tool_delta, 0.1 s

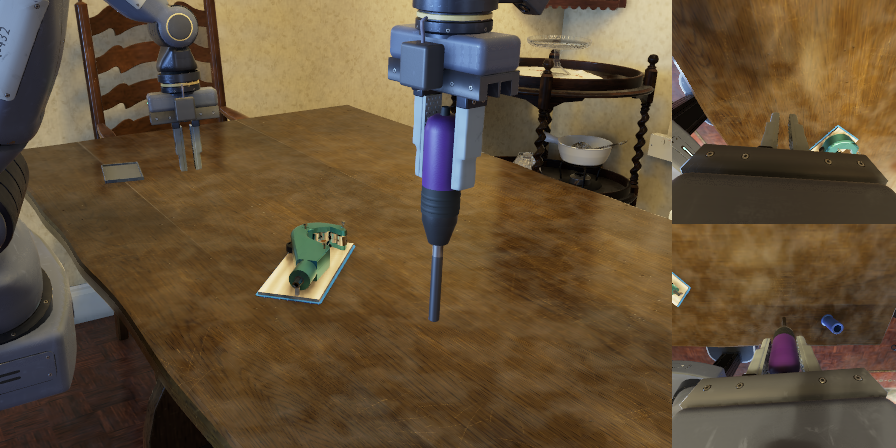R 99 207 652, 0 100 0, 60 0 -80, 35. L -243 386 1241, 8 99 -8, 96 -5 28, 13. Base. Camera 511, 0 37 93, 100 -1 0

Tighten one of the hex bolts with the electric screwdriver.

R519448498500500513465 L510485500505509506500
